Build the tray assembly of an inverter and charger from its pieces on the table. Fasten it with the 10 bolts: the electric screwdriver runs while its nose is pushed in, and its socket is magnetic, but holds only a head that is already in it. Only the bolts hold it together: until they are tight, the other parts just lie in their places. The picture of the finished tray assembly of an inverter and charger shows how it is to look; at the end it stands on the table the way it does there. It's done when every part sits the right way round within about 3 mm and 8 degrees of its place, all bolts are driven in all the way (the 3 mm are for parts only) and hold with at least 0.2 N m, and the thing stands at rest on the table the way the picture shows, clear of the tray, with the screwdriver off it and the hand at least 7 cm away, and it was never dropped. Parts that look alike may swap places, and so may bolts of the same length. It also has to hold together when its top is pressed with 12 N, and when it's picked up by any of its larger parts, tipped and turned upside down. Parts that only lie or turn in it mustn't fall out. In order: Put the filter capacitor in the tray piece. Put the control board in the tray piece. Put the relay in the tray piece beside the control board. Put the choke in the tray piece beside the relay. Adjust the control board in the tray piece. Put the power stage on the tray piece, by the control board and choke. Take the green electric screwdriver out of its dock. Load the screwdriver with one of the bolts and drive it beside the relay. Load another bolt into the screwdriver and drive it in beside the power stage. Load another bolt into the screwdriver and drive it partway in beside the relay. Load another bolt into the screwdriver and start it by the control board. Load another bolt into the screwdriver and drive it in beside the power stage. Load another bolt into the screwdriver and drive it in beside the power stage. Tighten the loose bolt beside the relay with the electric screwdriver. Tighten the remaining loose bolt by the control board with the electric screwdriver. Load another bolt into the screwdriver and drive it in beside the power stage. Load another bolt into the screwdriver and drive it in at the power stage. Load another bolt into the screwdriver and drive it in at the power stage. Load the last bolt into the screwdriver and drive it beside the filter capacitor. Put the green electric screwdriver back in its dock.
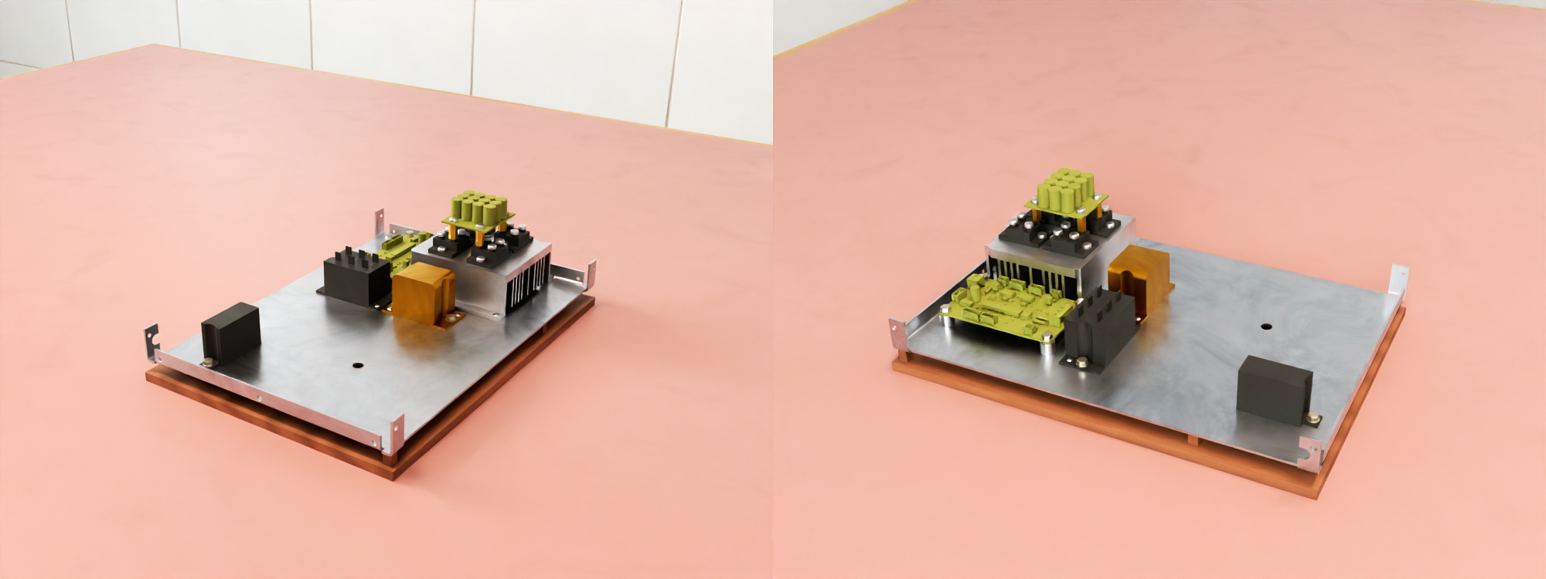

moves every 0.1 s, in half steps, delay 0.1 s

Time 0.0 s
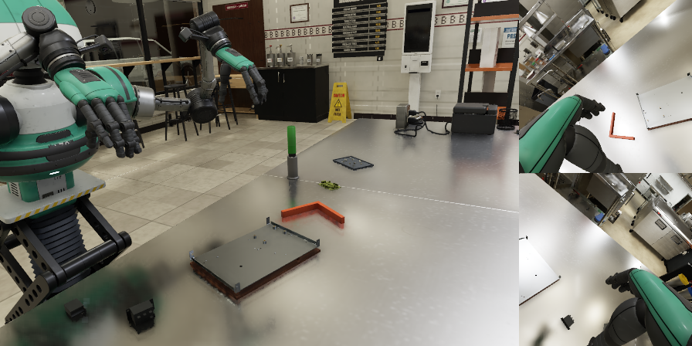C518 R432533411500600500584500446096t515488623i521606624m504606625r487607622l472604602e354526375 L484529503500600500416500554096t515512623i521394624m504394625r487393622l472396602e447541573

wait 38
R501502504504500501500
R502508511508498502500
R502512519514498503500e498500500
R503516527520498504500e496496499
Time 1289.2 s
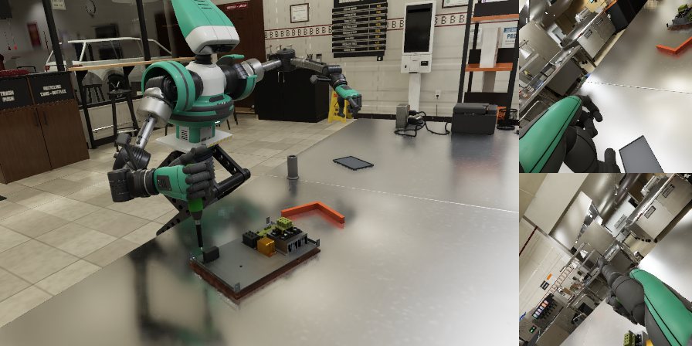C518 R472556448588495547547489412000t565595580i522542574m505540573r489538572l471545575e396575527 L583569614507599484461517590029t517483607i516422608m506456574r490459566l479461560e531514717

hold
hold
hold
hold
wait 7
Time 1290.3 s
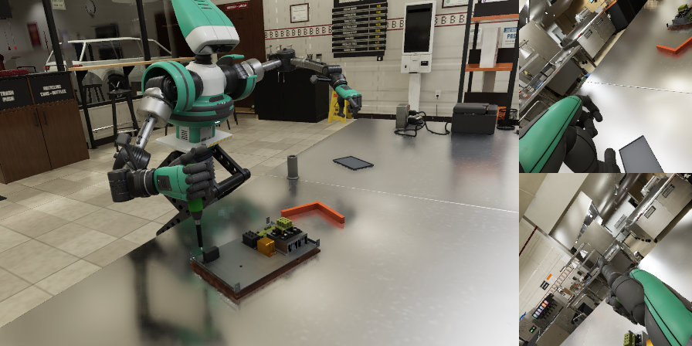C518 R472556448588495547547489412000t565595580i522542574m505540573r489538572l471545575e396575527 L583569614507599484461517590029t517483607i516422608m506456574r490459566l479461560e531514717

hold
hold
hold
hold
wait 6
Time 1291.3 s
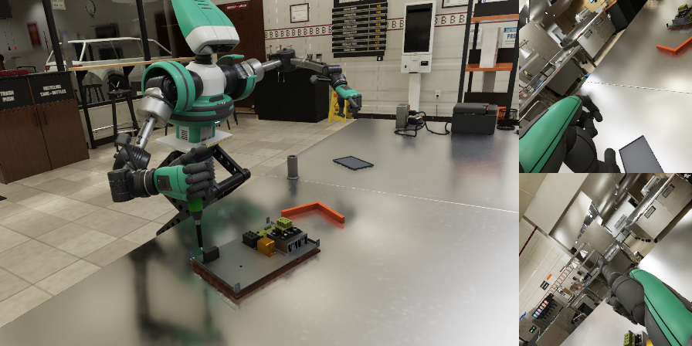C518 R472556448588495547547489412000t565595580i522542574m505540573r489538572l471545575e396575527 L583569614507599484461517590029t517483607i516422608m506456574r490459566l479461560e531514717

hold
hold
hold
hold
hold
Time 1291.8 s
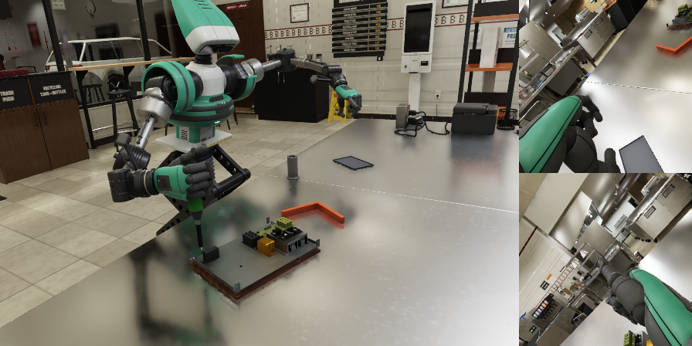C518 R472556448588495547547489412000t565595580i522542574m505540573r489538572l471545575e396575527 L583569614507599484461517590029t517483607i516422608m506456574r490459566l479461560e531514717

hold
hold
hold
hold
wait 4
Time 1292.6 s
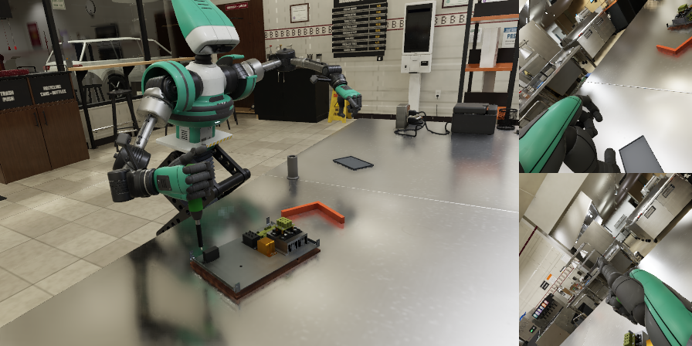C518 R472556448588495547547489412000t565595580i522542574m505540573r489538572l471545575e396575527 L583569614507599484461517590029t517483607i516422608m506456574r490459566l479461560e531514717

hold
hold
hold
hold
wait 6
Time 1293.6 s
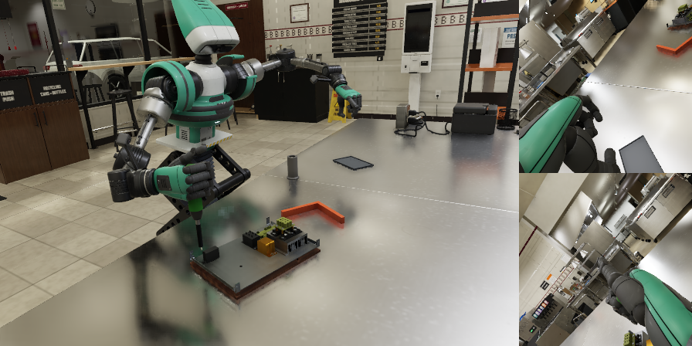C518 R472556448588495547547489412000t565595580i522542574m505540573r489538572l471545575e396575527 L583569614507599484461517590029t517483607i516422608m506456574r490459566l479461560e531514717

hold
hold
hold
hold
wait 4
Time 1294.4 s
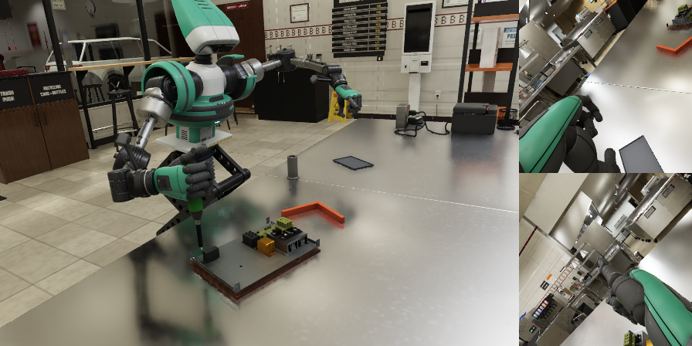C518 R472556448588495547547489412000t565595580i522542574m505540573r489538572l471545575e396575527 L583569614507599484461517590029t517483607i516422608m506456574r490459566l479461560e531514717

hold
hold
hold
hold
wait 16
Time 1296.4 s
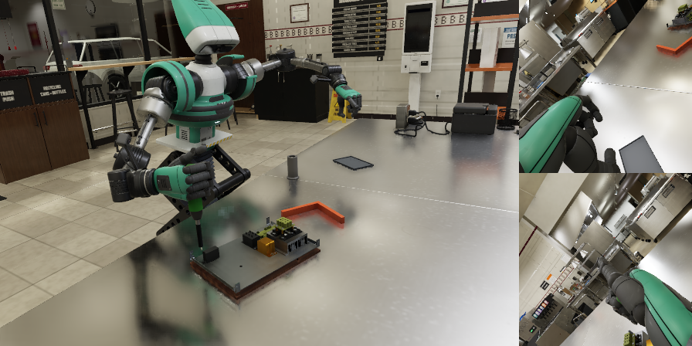C518 R472556448588495547547489412000t565595580i522542574m505540573r489538572l471545575e396575527 L583569614507599484461517590029t517483607i516422608m506456574r490459566l479461560e531514717

hold
hold
hold
hold
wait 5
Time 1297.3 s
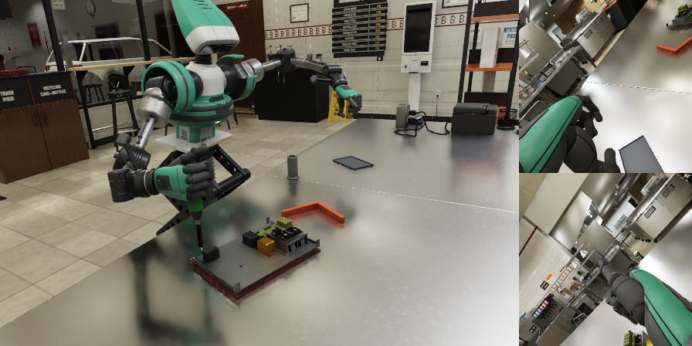C518 R472556448588495547547489412000t565595580i522542574m505540573r489538572l471545575e396575527 L583569614507599484461517590029t517483607i516422608m506456574r490459566l479461560e531514717

hold
hold
hold
hold
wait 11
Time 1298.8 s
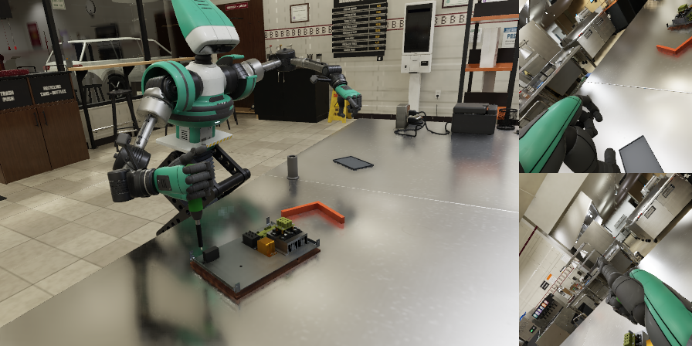C518 R472556448588495547547489412000t565595580i522542574m505540573r489538572l471545575e396575527 L583569614507599484461517590029t517483607i516422608m506456574r490459566l479461560e531514717

hold
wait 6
R500500500
R500504500
R500508500500500502500
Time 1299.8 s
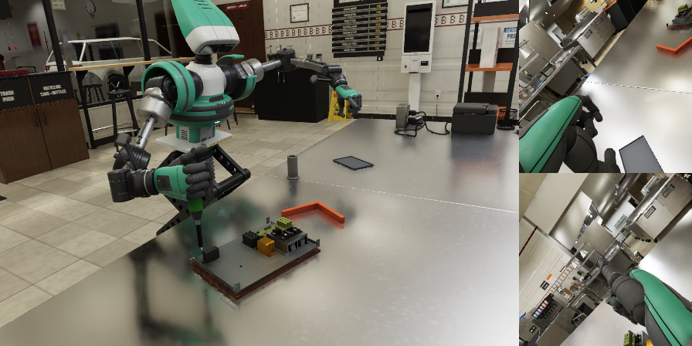C518 R472557448588495547547489412000t565595580i522542574m505540573r489538572l471545575e396575527 L583569614507599484461517590029t517483607i516422608m506456574r490459566l479461560e531514717

R500510500
R500510500
R500510500
R500510500
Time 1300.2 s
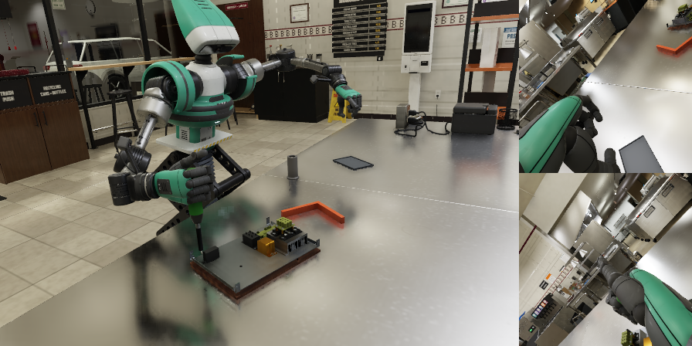C518 R472560448588496547547490412000t565595580i522542574m505540573r489538572l471545575e397575527 L583569614507599484461517590029t517483607i516422608m506456574r490459566l479461560e531514717

R500510500
R502510500
R502508502
R501508504
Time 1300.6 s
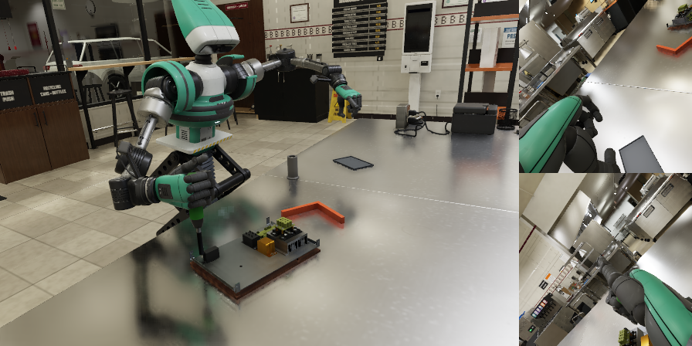C518 R472562448588496547547490412000t565595580i522542574m505540573r489538572l471545575e397576527 L583569614507599484461517590029t517483607i516422608m506456574r490459566l479461560e531514717

R501508504
R501508504
R502506502
R500504500
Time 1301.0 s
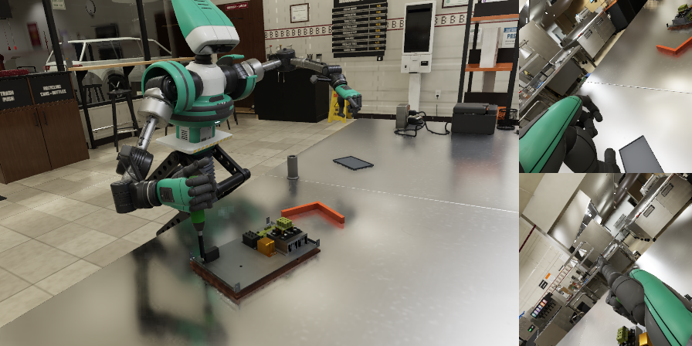C518 R472564449588496547547490412000t565595580i522542574m505540573r489538572l471545575e398577528 L583569614507599484461517590029t517483607i516422608m506456574r490459566l479461560e531514717

R500502500
R500502500
R500502502
R498502502
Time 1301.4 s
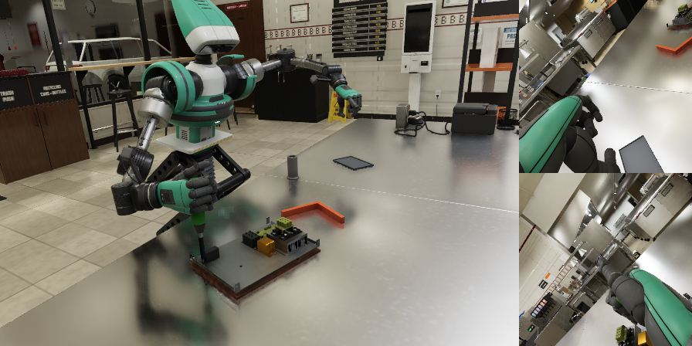C518 R473565448588496547547490412000t565595580i522542574m505540573r489538572l471545575e398577528 L583569614507599484461517590029t517483607i516422608m506456574r490459566l479461560e531514717

R498502500
R500502500
R502502500
R500502500
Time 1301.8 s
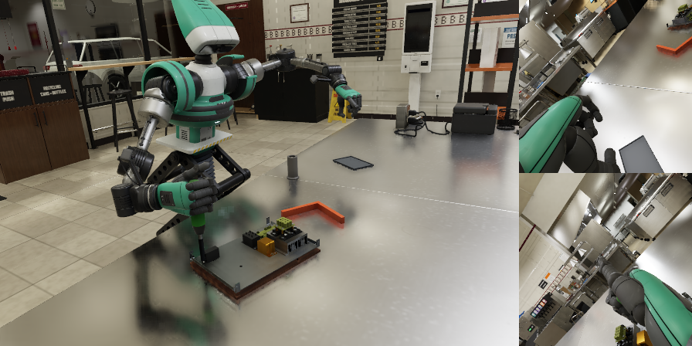C518 R473566448588496547547490412000t565595580i522542574m505540573r489538572l471545575e398577528 L583569614507599484461517590029t517483607i516422608m506456574r490459566l479461560e531514717

R500502500
R500498500
hold
hold
hold
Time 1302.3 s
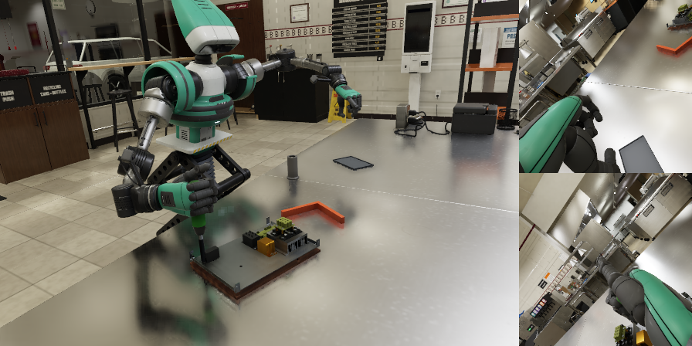C518 R473566448588496547547490412000t565595580i522542574m505540573r489538572l471545575e398577528 L583569614507598484461517590029t517483607i516422608m506456574r490459566l479461560e531514717

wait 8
R502500502
R502502502500498500500
hold
R498504502500500500500
hold
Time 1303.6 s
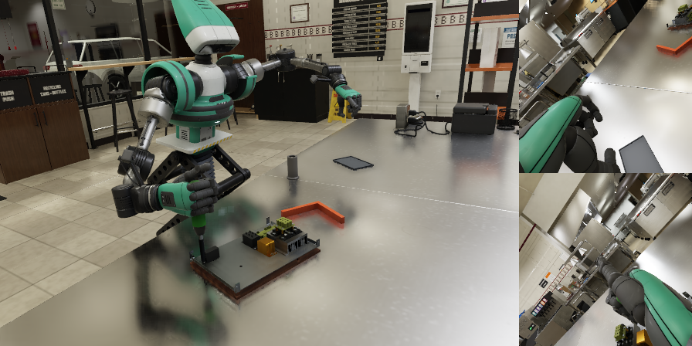C518 R473566449588496548548490413000t565595580i522542574m505540573r489538572l471545575e398577528 L583569614507598484461517590029t517483607i516422608m506456574r490459566l479461560e531514717

R498502500
hold
R500504500
R502502502
R500502502
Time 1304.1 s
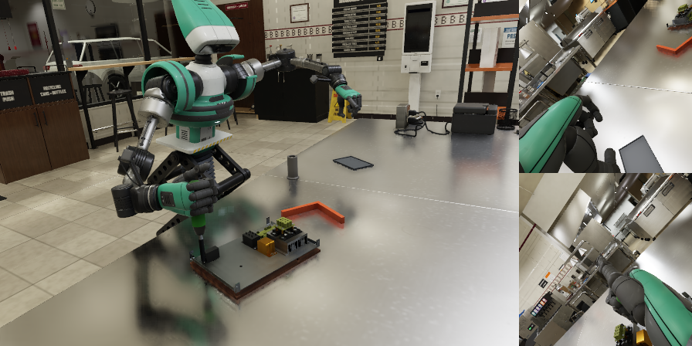C518 R473566449588496548547489413000t565595580i522542574m505540573r489538572l471545575e398577528 L583569614507598484461517590029t517483607i516422608m506456574r490459566l479461560e531514717

hold
R500504498
R502508500
R502512502
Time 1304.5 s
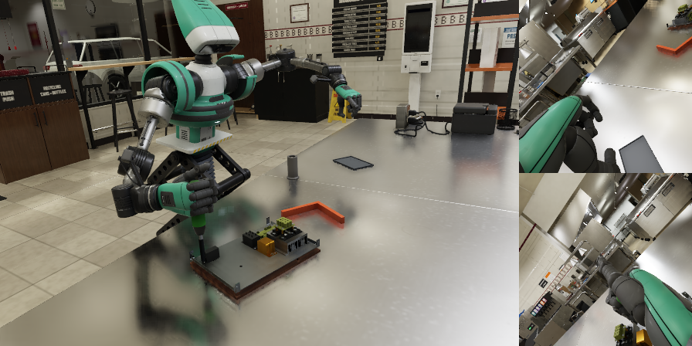C518 R473567449588496548547489413000t565595580i522542574m505540573r489538572l471545575e398577528 L583569614507598484461517590029t517483607i516422608m506456574r490459566l479461560e531514717

R502514502
R502514502
R502514502
R502514500
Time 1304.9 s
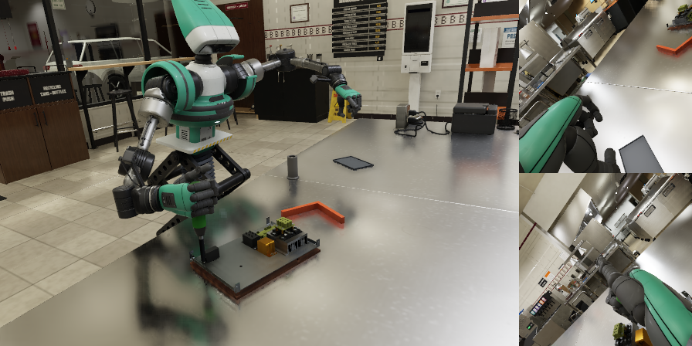C518 R473567450588497548547488413000t565595580i522542574m505540573r489538572l471545575e398577529 L583569615507598484461517590029t517483607i516422608m506456574r490459566l479461560e531514717

hold
hold
hold
R500512498
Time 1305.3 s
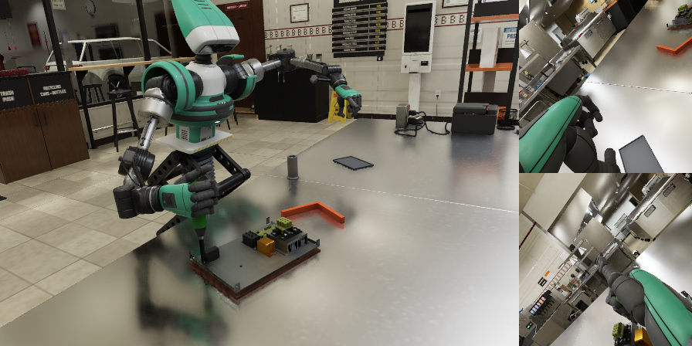C518 R473568450588498548547488413000t565595580i522542574m505540573r489538572l471545575e399577528 L583569615507598484461517590029t517483607i516422608m506456574r490459566l479461560e531514717

hold
R500512498
hold
hold
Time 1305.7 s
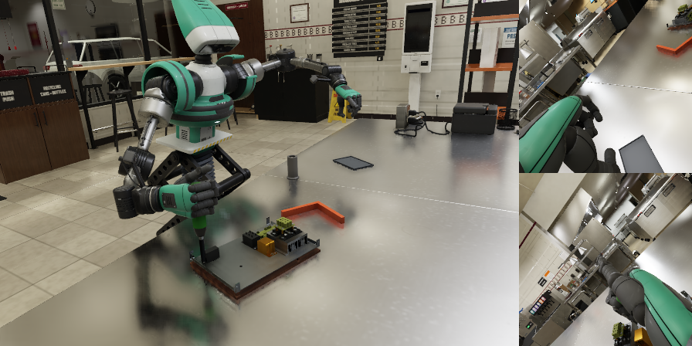C518 R473568450588498548547488413000t565595580i522542574m505540573r489538572l471545575e399577528 L583569615507598484461517590029t517483607i516422608m506456574r490459566l479461560e531514717

hold
R500512500
hold
R500512498
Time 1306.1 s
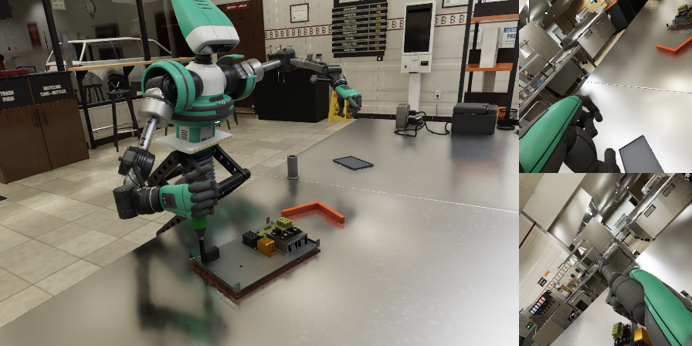C518 R473568450588498548547488413000t565595580i522542574m505540573r489538572l471545575e399577528 L583569615507598484461517590029t517483607i516422608m506456574r490459566l479461560e531514717

hold
hold
hold
R500514500
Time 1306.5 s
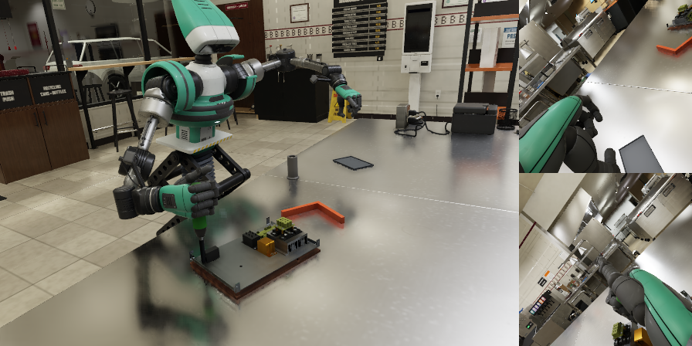C518 R473568449588498548547488413000t565595580i522542574m505540573r489538572l471545575e399577528 L583569615507598484461517590029t517483607i516422608m506456574r490459566l479461560e531514717

hold
hold
hold
hold
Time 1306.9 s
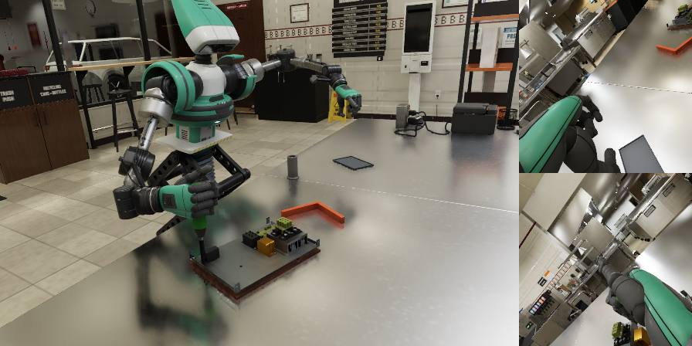C518 R473568450588498548547488413000t565595580i522542574m505540573r489538572l471545575e399577528 L583569615507598484461517590029t517483607i516422608m506456574r490459566l479461560e531514717

R500512500
hold
hold
hold
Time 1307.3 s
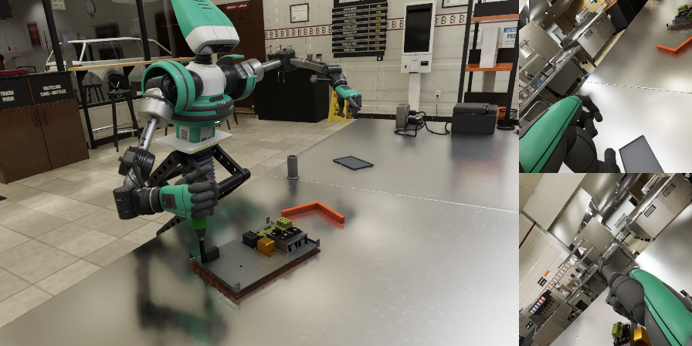C518 R473568450588498548547488413000t565595580i522542574m505540573r489538572l471545575e399577529 L583569615507598484461517590029t517483607i516422608m506456574r490459566l479461560e531514717

hold
hold
hold
hold
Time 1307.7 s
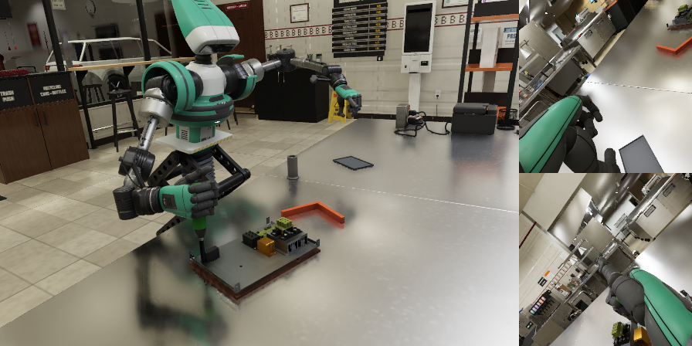C518 R473568450588498548548488413000t565595580i522541574m505540573r489538572l471544575e399577529 L583569615507598484461517590029t517483607i516422608m506456574r490459566l479461560e531514717

Rm500502496r500501497
hold
hold
R500510498
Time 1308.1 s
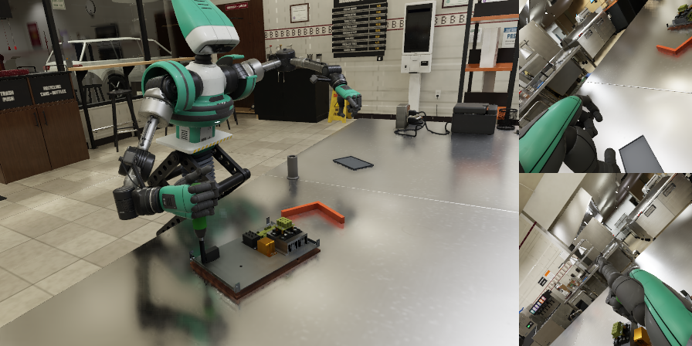C518 R473568450588498548548488413000t566595580i522541574m505540573r489538572l471545575e399577529 L583569615507598484461517590029t517483607i516422608m506456574r490459566l479461560e531514717

R501504496
R499498496
R497496495
R497496495
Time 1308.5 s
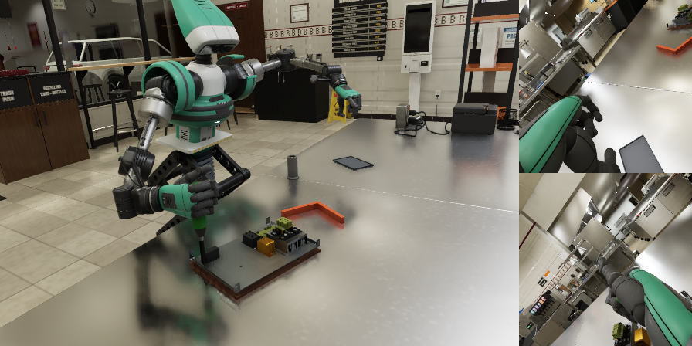C518 R473567449588497548547489413000t566595580i522541574m505540573r489538572l471545575e399577528 L583569614507598484461517590029t517483607i516422608m506456574r490459566l479461560e531514717

R496496497
hold
hold
hold
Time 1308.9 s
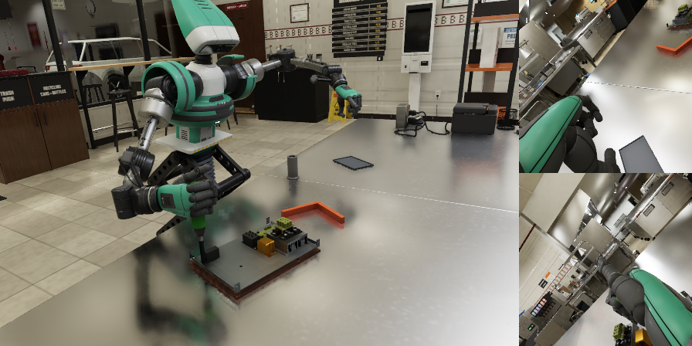C518 R472567449588496548547490412000t566595580i522541574m505540573r489538572l471545575e399577528 L583569614507598484461517590029t517483607i516422608m506456574r490459566l479461560e531514717

hold
hold
hold
hold
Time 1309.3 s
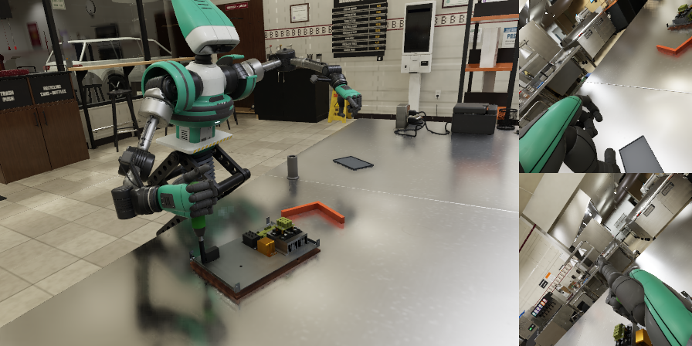C518 R472567449588496548547489412000t566595580i522541574m505540573r489538572l471545575e399577528 L583569614507598484461517590029t517483607i516422608m506456574r490459566l479461560e531514717

hold
hold
hold
hold
